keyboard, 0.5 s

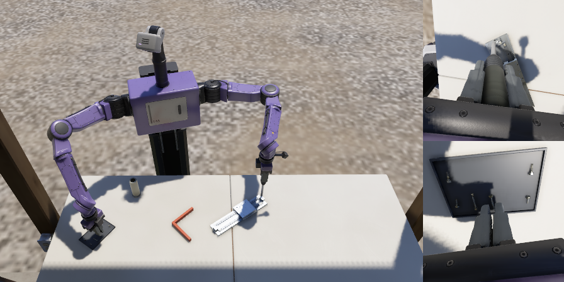R -549 1446 887, 8 100 -4, 47 0 88, 8. L 232 1301 1091, 1 100 0, 0 0 -100, 29. Base. Camera 1486, -1 70 72, 100 2 0

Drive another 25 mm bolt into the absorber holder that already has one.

L> f1 x29
